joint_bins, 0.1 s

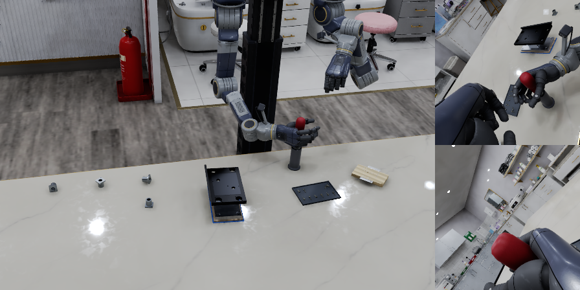R joints 10 10 -17 71 110 -55 -19, 500 28 169, -10 99 10, 99 9 10, 29, tips 28 21 126, 21 68 125, 5 62 117, -11 44 105, -21 36 86. L joints 29 48 -42 117 48 -106 7, 437 99 279, 0 0 -100, -77 64 0, 6, tips 18 -32 106, 18 -62 108, 7 -44 74, -10 -40 66, -21 -39 60. Torso joints 592. Base. Camera 1937 -650 1149, -80 18 -57, 20 98 2

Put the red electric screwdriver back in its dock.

128 128 128 128 128 128 128 250 126 125 127 127 130 127 128 126 128 128 133 127 128 138 126 128 128 128 128 128 128 128 16 128 128 128 128 128 128 128 128 128 128 128 128 128 128 128 128 128 128 128
